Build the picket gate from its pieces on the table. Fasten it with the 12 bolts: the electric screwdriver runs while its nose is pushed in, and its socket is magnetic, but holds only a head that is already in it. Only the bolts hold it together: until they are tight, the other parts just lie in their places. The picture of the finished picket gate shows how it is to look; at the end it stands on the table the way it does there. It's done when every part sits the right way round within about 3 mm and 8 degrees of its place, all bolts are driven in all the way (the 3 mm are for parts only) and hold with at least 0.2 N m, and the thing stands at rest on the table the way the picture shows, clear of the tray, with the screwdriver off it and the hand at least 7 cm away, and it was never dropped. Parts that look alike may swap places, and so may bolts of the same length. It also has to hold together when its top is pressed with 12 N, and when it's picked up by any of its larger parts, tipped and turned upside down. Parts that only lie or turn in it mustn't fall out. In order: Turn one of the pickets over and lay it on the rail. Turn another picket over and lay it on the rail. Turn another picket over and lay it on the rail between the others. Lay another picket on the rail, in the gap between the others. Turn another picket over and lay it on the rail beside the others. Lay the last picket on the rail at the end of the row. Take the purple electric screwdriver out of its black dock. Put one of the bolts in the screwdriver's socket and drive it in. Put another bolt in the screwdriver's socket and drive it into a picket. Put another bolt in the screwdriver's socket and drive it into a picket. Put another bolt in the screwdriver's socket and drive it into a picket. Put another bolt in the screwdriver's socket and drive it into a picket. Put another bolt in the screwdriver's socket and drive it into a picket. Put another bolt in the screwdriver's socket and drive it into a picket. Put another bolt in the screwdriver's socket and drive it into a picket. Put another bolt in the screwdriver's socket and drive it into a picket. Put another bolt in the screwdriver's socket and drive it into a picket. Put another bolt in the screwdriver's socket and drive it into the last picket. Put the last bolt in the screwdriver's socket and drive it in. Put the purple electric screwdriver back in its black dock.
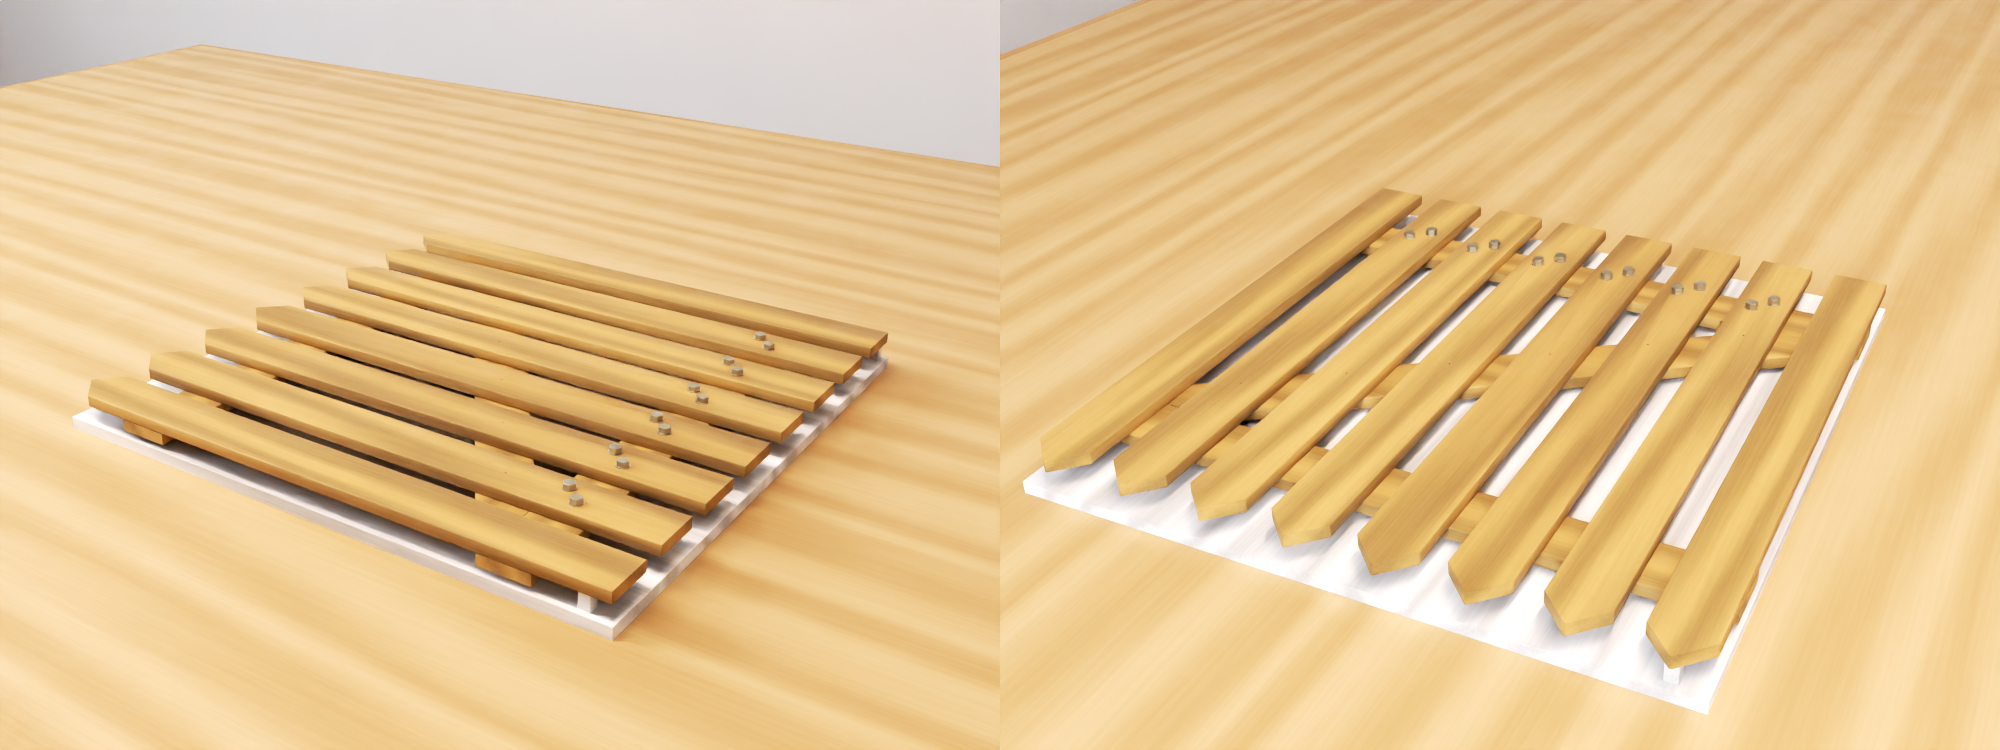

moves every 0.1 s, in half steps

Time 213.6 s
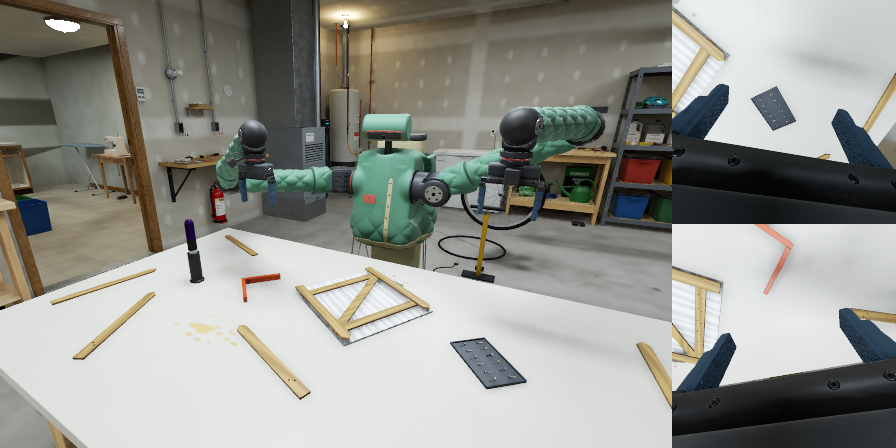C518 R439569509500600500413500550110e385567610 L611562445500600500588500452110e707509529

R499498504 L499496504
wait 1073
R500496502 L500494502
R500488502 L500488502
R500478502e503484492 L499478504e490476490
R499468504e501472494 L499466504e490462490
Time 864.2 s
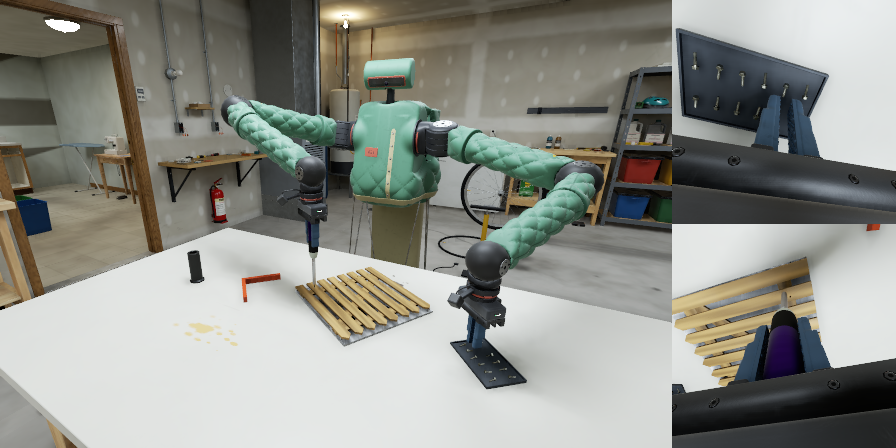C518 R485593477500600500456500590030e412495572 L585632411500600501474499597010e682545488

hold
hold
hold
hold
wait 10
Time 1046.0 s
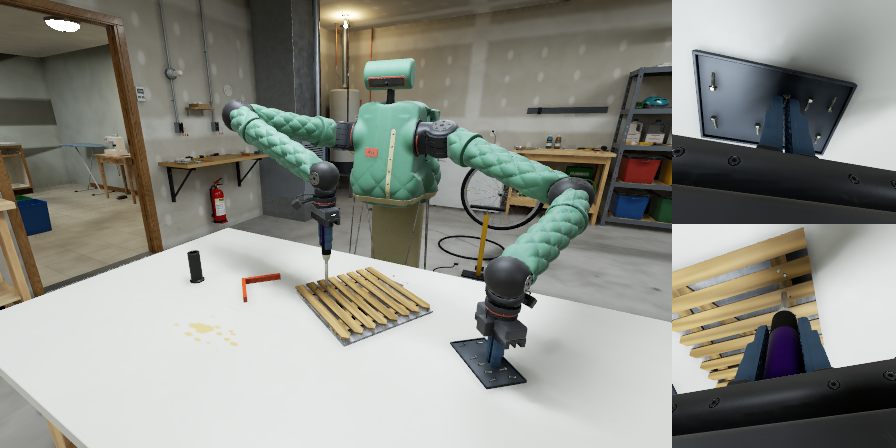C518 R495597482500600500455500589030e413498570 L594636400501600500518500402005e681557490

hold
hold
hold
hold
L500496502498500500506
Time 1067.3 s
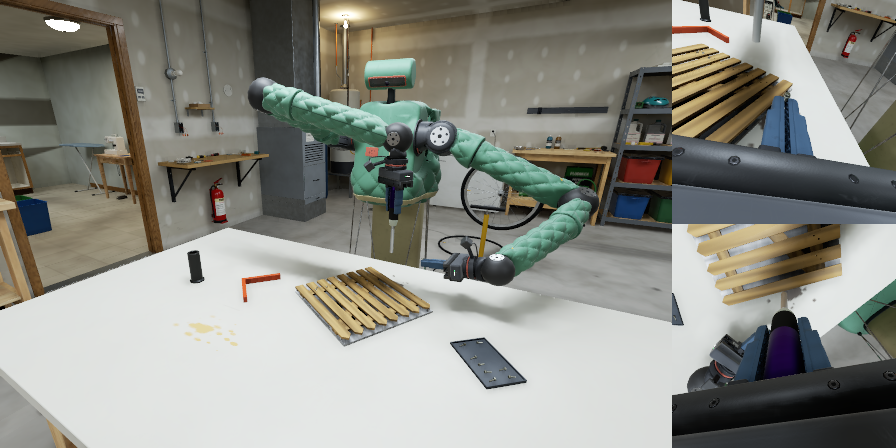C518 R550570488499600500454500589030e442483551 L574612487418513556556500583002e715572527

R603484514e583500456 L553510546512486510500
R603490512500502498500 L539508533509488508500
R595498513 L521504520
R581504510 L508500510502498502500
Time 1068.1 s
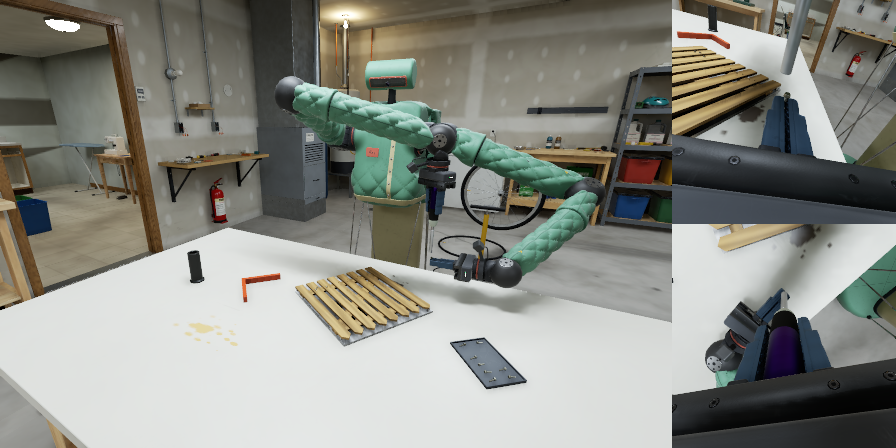C518 R579573491500600499455500589030e466483540 L581614493414505550550498587002e724565534

hold
hold
hold
hold
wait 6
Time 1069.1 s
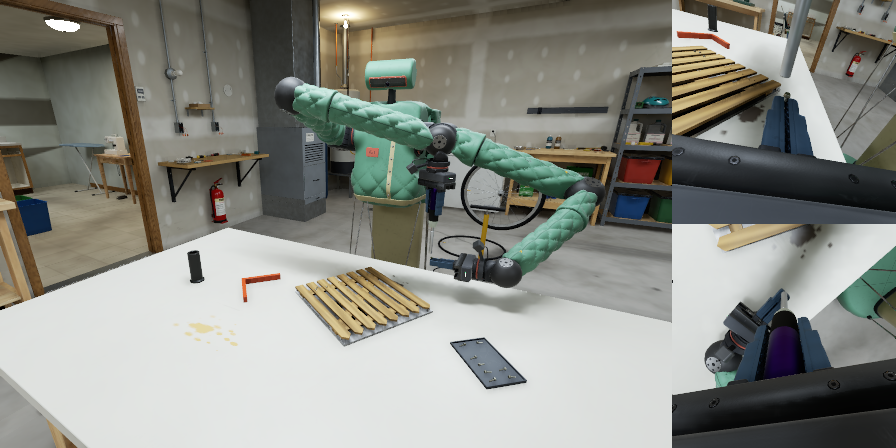C518 R579573491500600499455500589030e467484540 L581614493414505550550498587002e724565534

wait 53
R501498504
R505502507e516508493
R507506507
R509508508
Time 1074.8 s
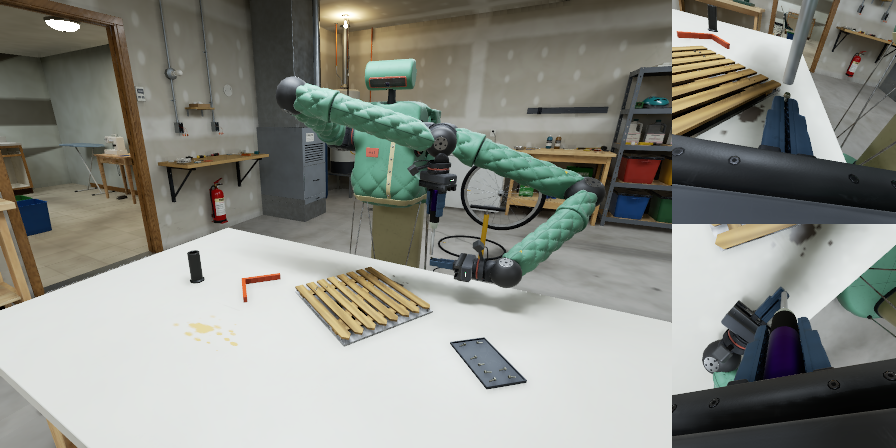C518 R580575491500600499455500589030e468483539 L581614493414505550550498587002e724565534

R505510505
R501508504
R497504504
R499504504
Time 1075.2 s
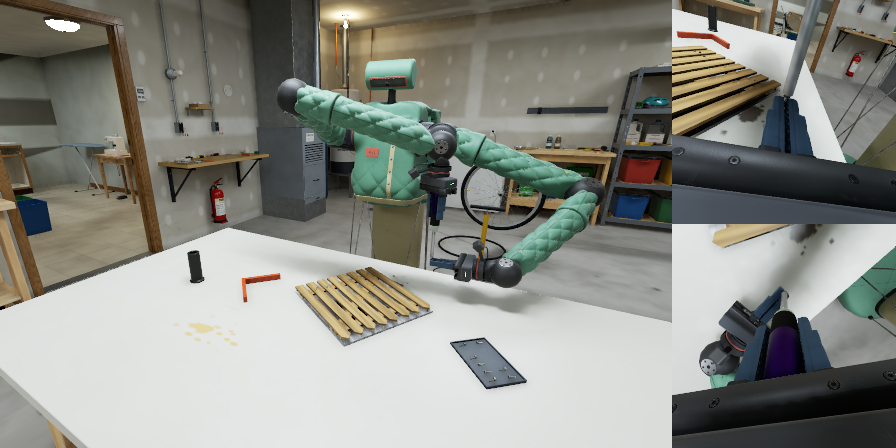C518 R581577492500600499455500589030e468485539 L581614493414505550550498587002e724565534

R500504502
R500506502
R500508502
R499508504
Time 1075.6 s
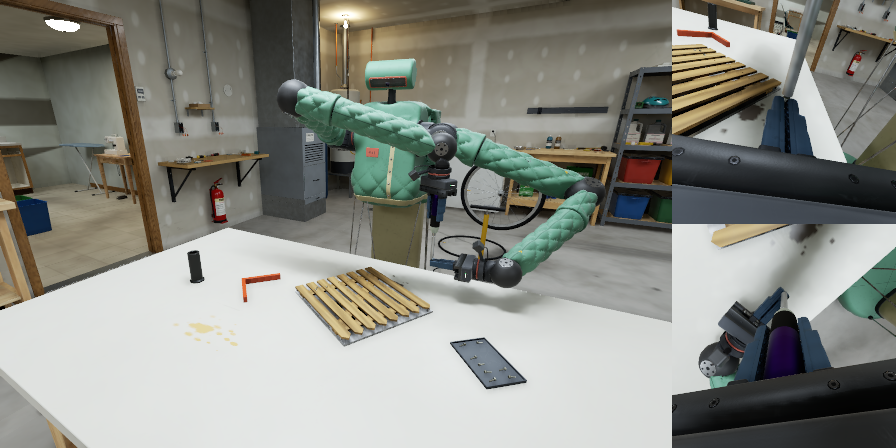C518 R581578491500600500455500589030e469486538 L581614493414506550550498587002e724565534

R499506504
hold
hold
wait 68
L499494504500500502515
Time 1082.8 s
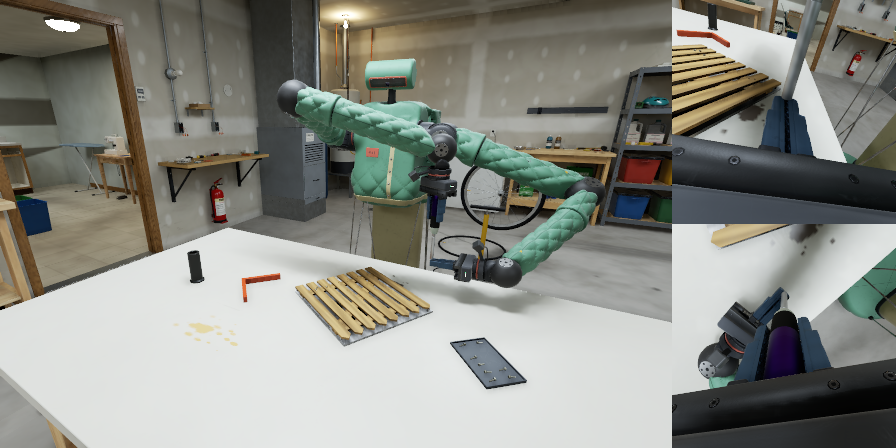C518 R581579491500600499455500589030e469486538 L581614493414506550550499587002e724564534

L499494504500500502507
hold
L502498502502500500496
L502498502502500500497
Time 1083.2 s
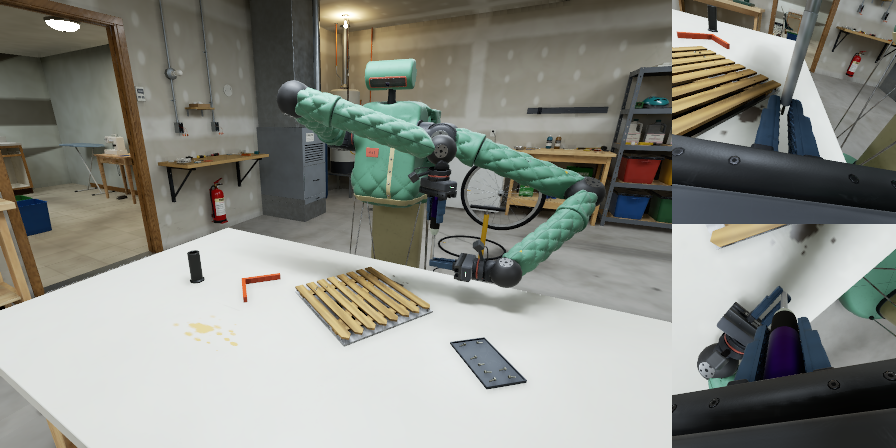C518 R581580491500600499455501589030e469486538 L581614493414505550550498587012e724565534

hold
R499488504 L499498504500500500497
R499480504 L502496502500500500497
R498470502 L506498499
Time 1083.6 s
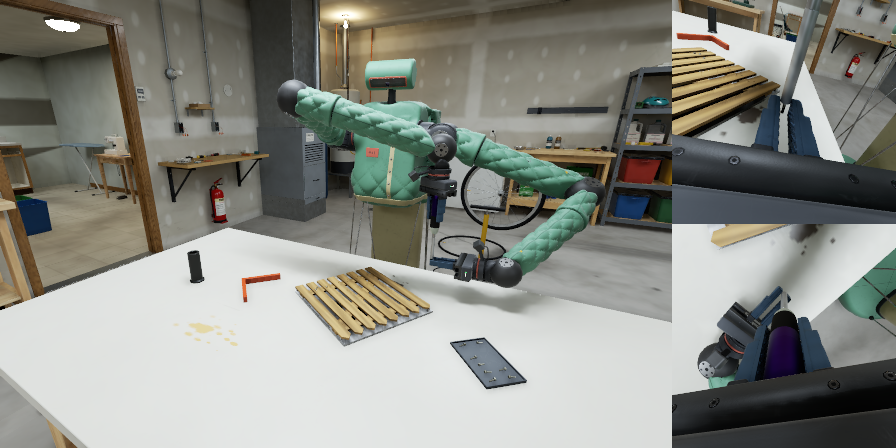C518 R581578492500600499455501589030e469486538 L581613493414505550550498586010e724565534

R493462503 L512500492499500496500
R485460504 L515498484499500494505
R467466500 L516492466498498486500
R448472497 L513490447498498475500
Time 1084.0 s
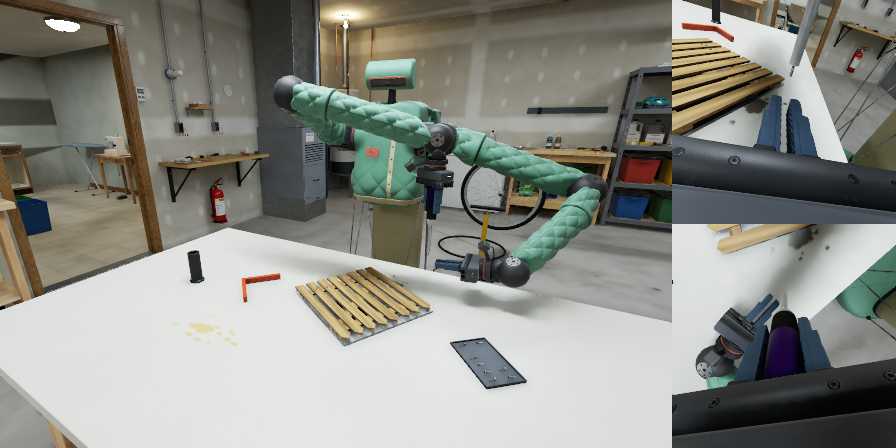C518 R576571491500600499455501589030e465483541 L585613487414512550549495587008e724562533

R424478495e450498520 L509488426499496461500
R407484496 L503490413498494451500
R397490494 L500492405497490447500e465524468
R393498496 L499496398495488444500e455558470
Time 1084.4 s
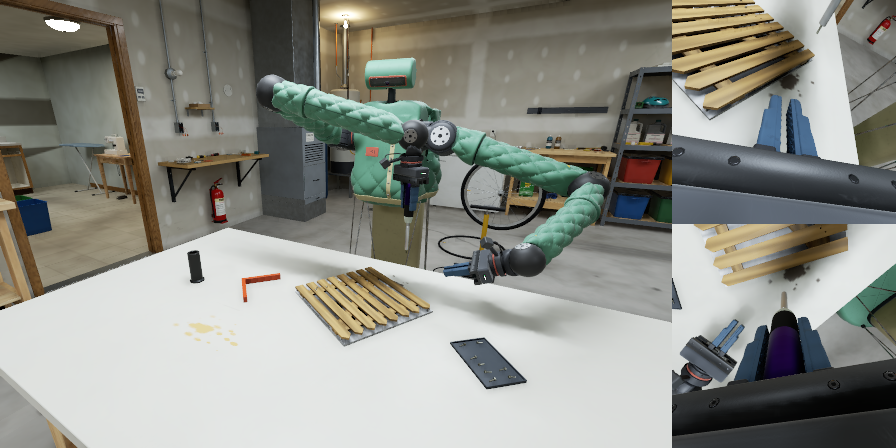C518 R559569489500600499455501589030e450481547 L585612470420537546542481589008e721559526

R395504496 L502500397496486442500e441576463
R397508496500502500500 L502502393494484442500e428580457
R395512494 L503508391492480442500e420566445
R397518494 L502512393490478441503
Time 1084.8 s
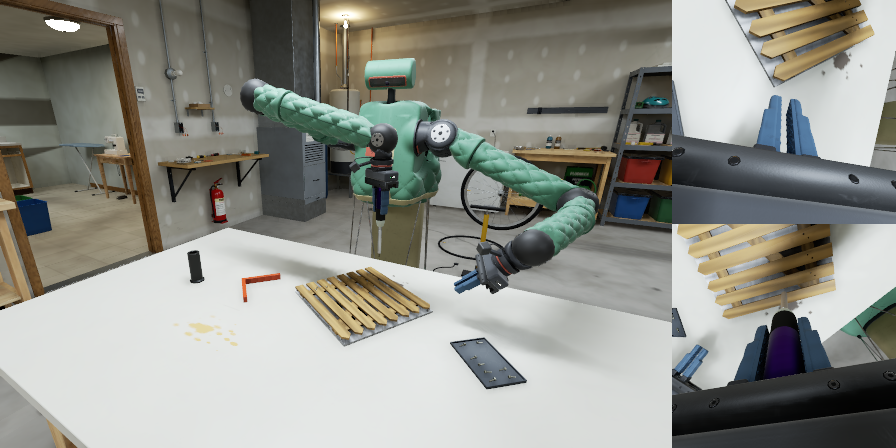C518 R534572487500600499456501590030e434483556 L586614444440572534518471594008e709571518

R397526496e446530531 L502518393488476443500
R397526496 L502520393487476445500
R401532497 L504526397485474447500
R403538495e457536527 L506530395483474448500
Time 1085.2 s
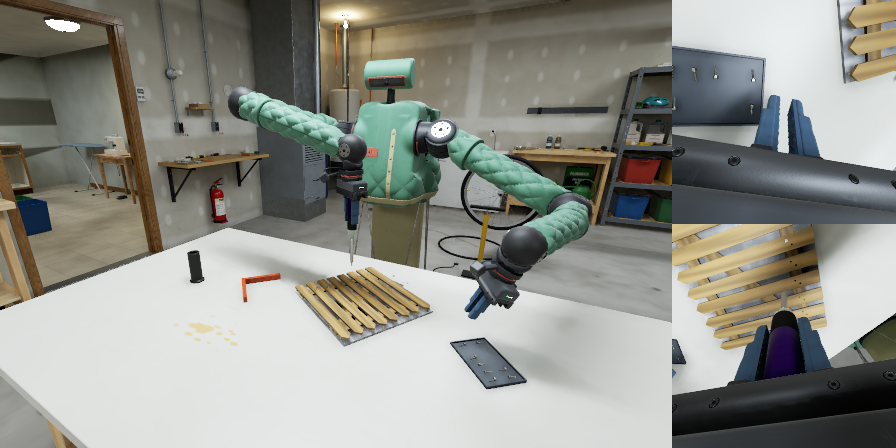C518 R515578486500600499456501590030e421488565 L586619423465591520493476597011e693573504

R409542496 L509534402480474452500
R419542496 L507538414481476456500
R437538499 L505536434484482465500
R453536500 L502534452486486475500
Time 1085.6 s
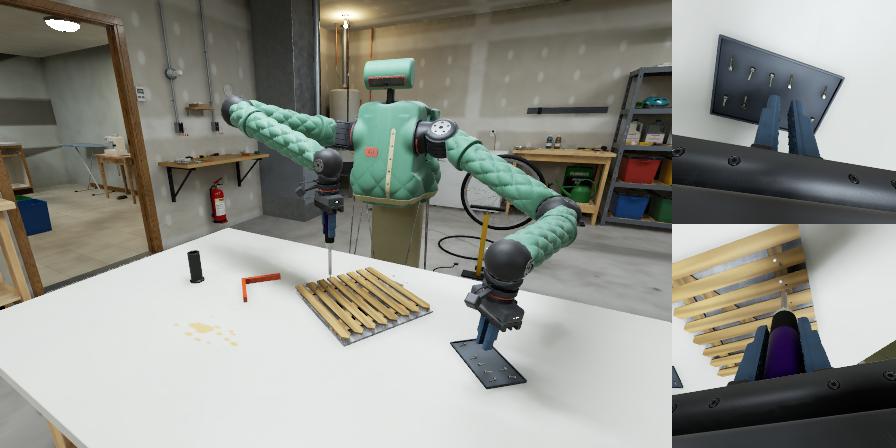C518 R496590485500600499456501590030e412494572 L587628403495600504469495595011e678573495

R475524502 L502526476491492484500
R489514502500500500500 L503520492
R497504504 L500508502
hold
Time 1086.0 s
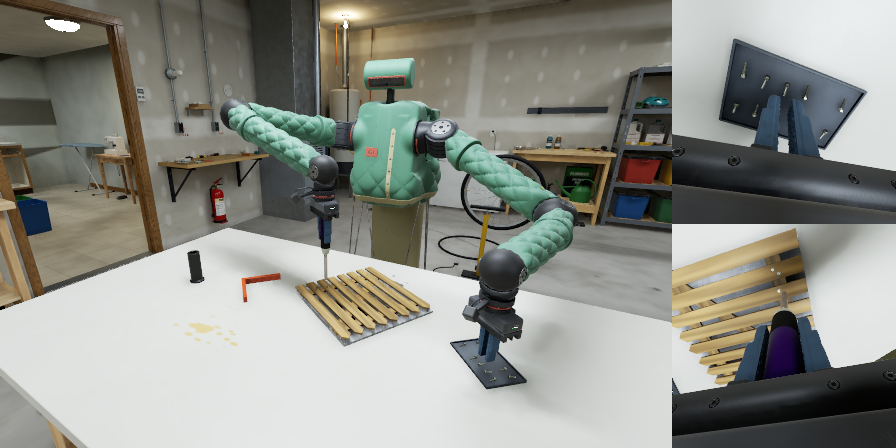C518 R494593485500600500456500590030e411497573 L587632400499600501467499594011e675574493

L497498504
hold
R500496502
hold
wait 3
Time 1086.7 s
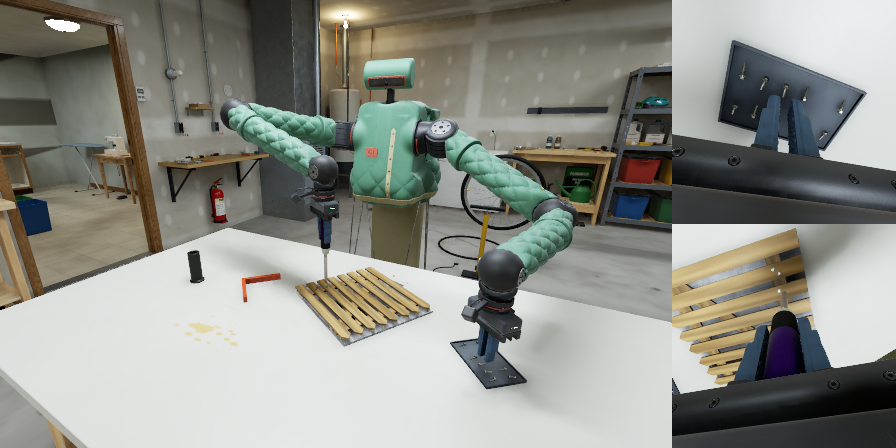C518 R494593484500600500456500590030e411497573 L587632400499600501467499594011e675574493

hold
hold
hold
hold
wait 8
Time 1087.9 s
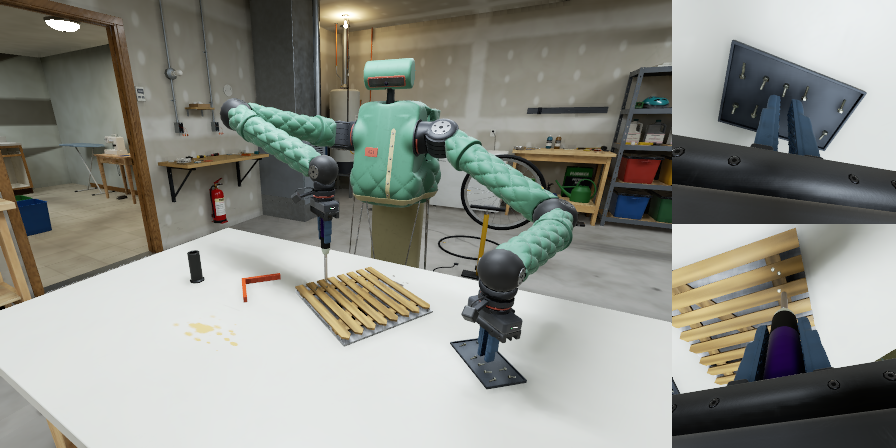C518 R494593484500600500456500590030e411497573 L587632400499600501467499594011e675574493

hold
hold
hold
hold
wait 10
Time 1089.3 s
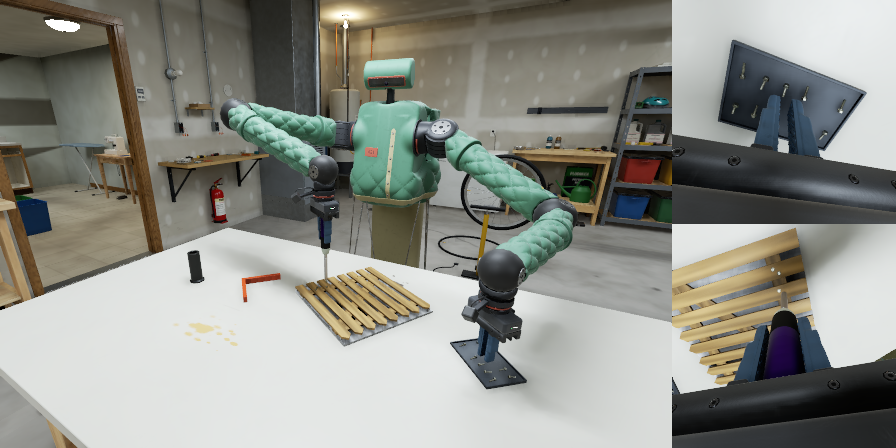C518 R494593484500600500456500590030e411497573 L587632400499600501467499594011e675574493

hold
hold
hold
hold
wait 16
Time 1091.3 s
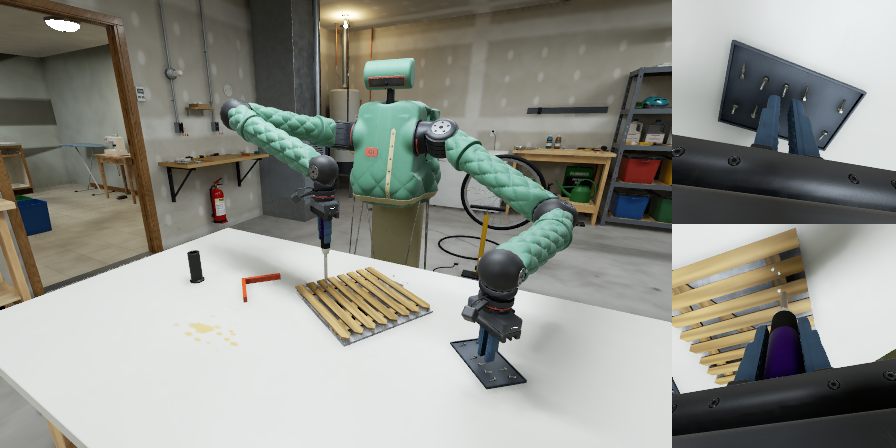C518 R494593484500600500456500590030e411497573 L587632400499600501467499594011e675574493

hold
hold
hold
hold
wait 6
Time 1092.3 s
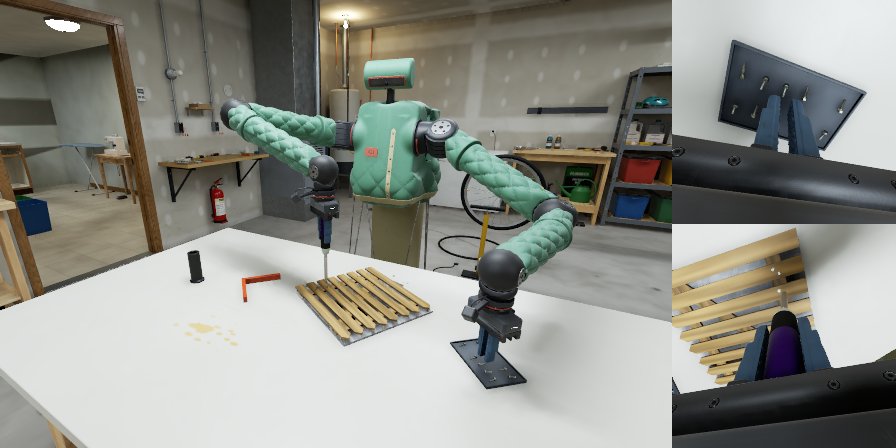C518 R494593484500600500456500590030e411497573 L587632400499600501467499594011e675574493

hold
hold
hold
hold
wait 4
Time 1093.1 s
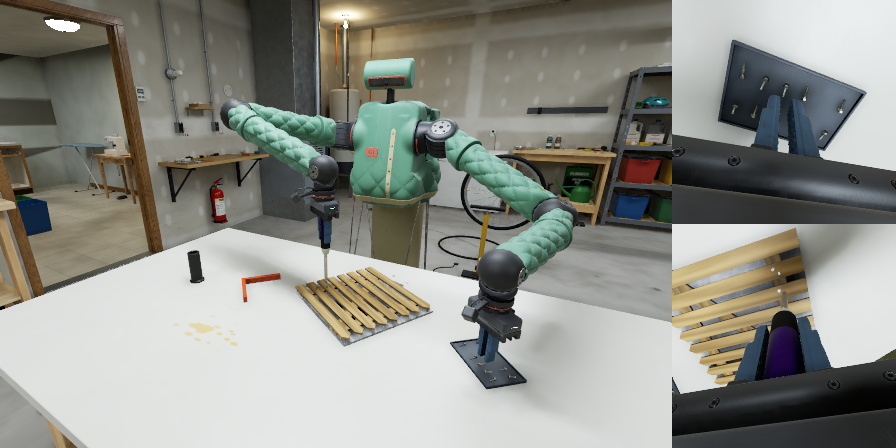C518 R494593484500600500456500590030e411497573 L587632400499600501467499594011e675574493

hold
hold
hold
hold
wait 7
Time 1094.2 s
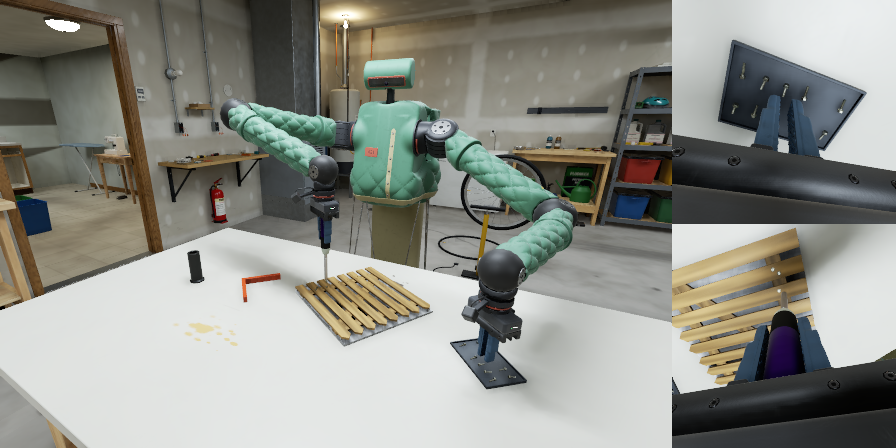C518 R494593484500600500456500590030e411497573 L587632400499600501467499594011e675574493

hold
hold
hold
hold
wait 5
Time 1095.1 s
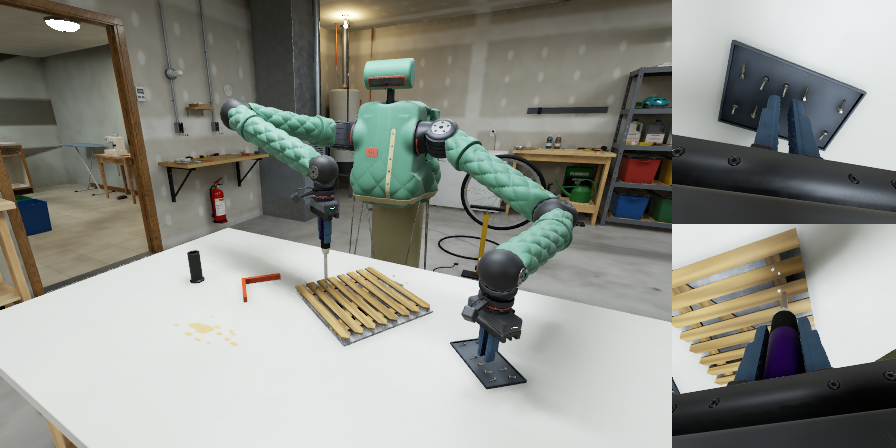C518 R494593484500600500456500590030e411497573 L587632400499600501467499594011e675574493

hold
hold
hold
hold
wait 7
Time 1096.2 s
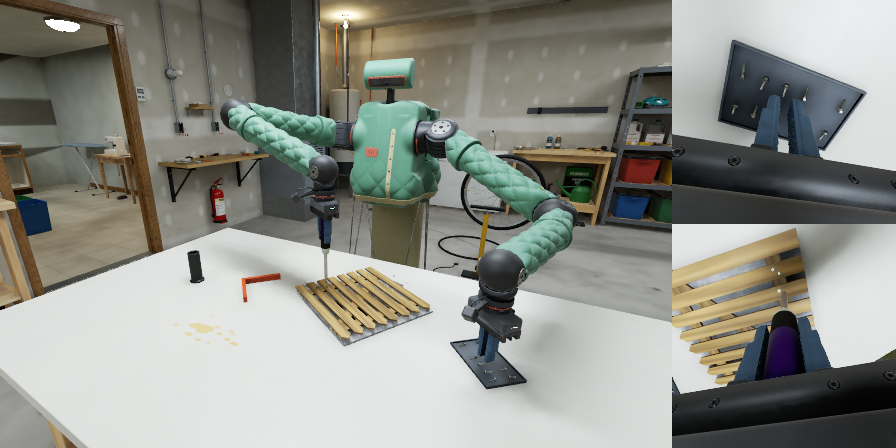C518 R494593484500600500456500590030e411497573 L587632400499600501467499594011e675574493

hold
hold
hold
hold
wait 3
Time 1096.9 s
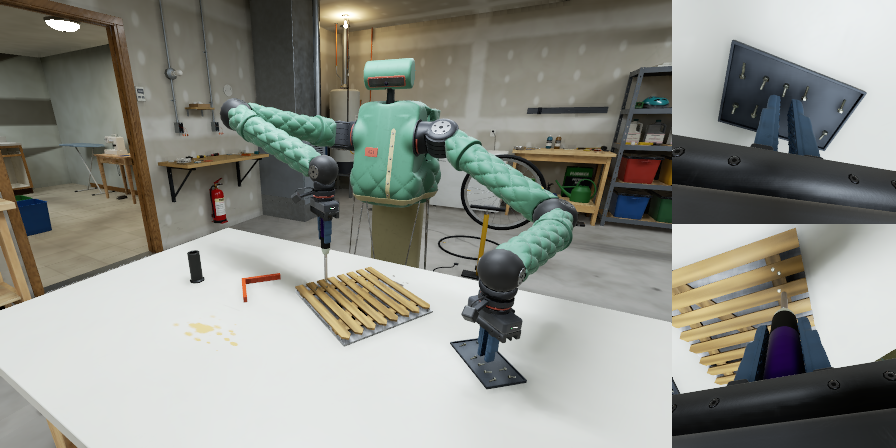C518 R494593484500600500456500590030e411497573 L587632400499600501467499594011e675574493

hold
hold
hold
hold
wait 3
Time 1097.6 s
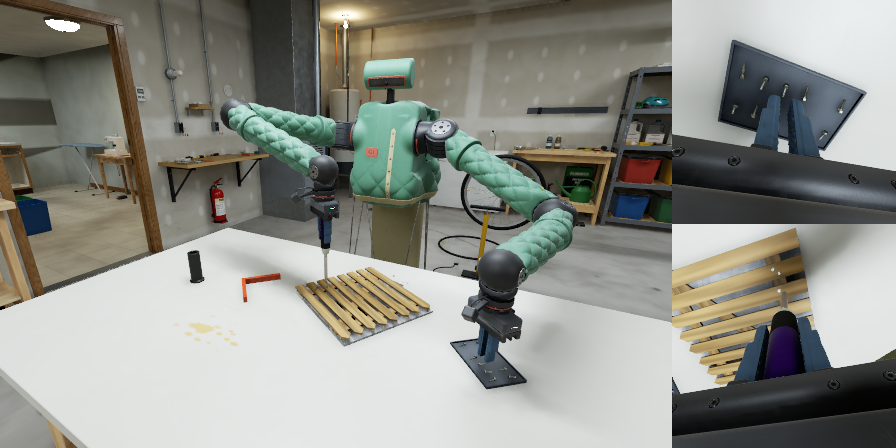C518 R494593484500600500456500590030e411497573 L587632400499600501467499594011e675574493

hold
hold
hold
hold
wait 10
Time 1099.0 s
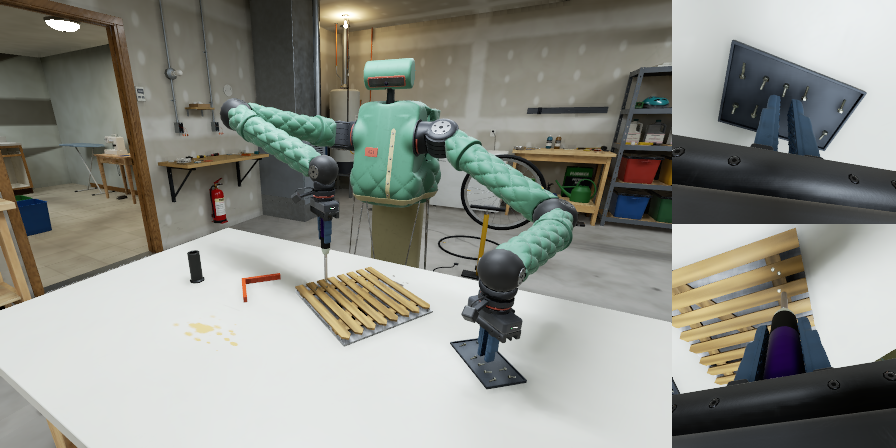C518 R494593484500600500456500590030e411497573 L587632400499600501467499594011e675574493

hold
hold
hold
hold
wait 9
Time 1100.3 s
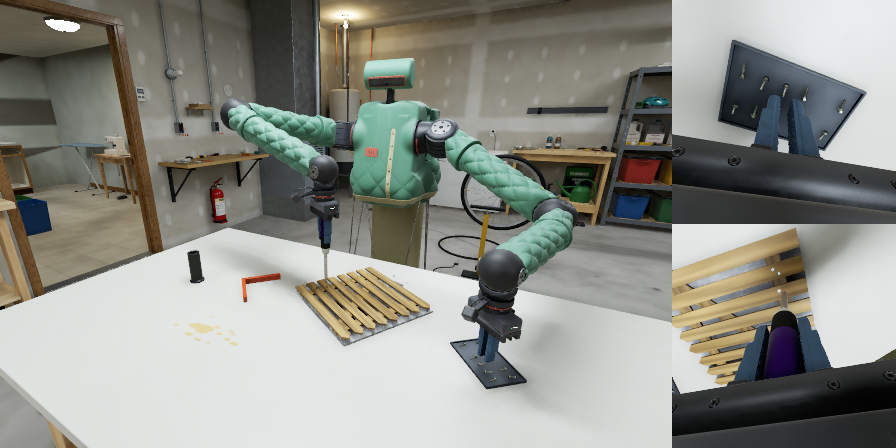C518 R494593484500600500456500590030e411497573 L587632400499600501467499594011e675574493

R501498504 L500498502
R503500505e511506486 L500502502
R505502505 L500506502500502500500e478514496
R507502507 L498506502
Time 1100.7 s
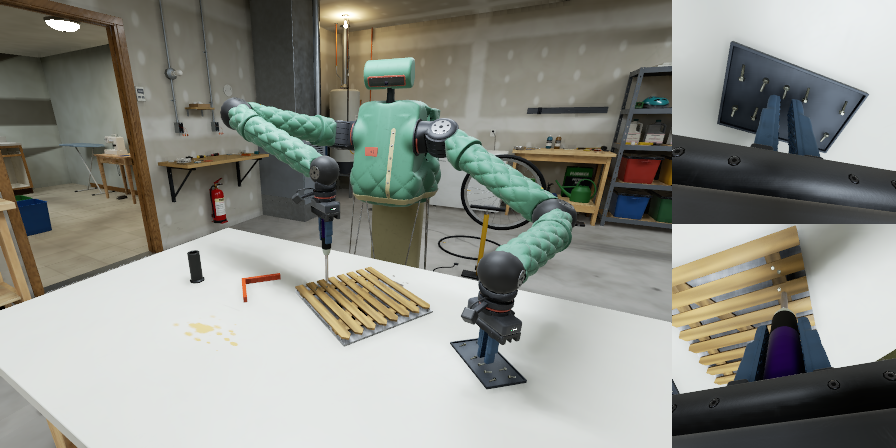C518 R495594485500600499456501590030e411497572 L587633400499600501468499595011e674575494

R505504507 L498508502498502500500
L500504500498502500500
R499500504 L500506502
R499500504 L500504502
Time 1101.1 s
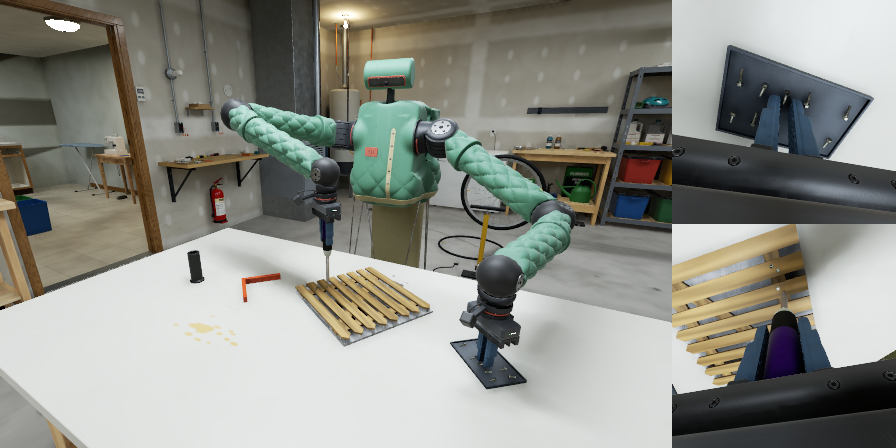C518 R496595485500600500456500590030e411498572 L587635400500600500469500595011e674576494

R499500504 L500502502
R500500502 L500500502
R500502502
hold
